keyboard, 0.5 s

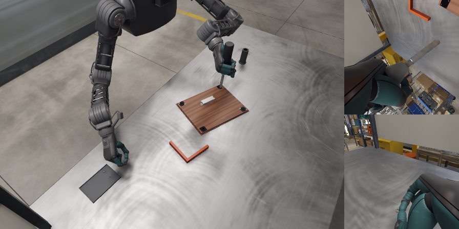R -188 891 500, 55 83 -10, -17 -1 -99, 0, tips 18 38 106, 20 51 108, 7 45 62, -10 43 56. L 276 640 772, 89 21 -41, 46 -32 83, 0, tips 37 -65 102, 19 -35 72, 6 -34 71, -9 -30 68. Base. Camera 962, 0 76 65, 100 0 0

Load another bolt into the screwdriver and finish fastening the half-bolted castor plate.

R> d89 r26 w65 k2 q9 l16 L> middle -1 0 -1
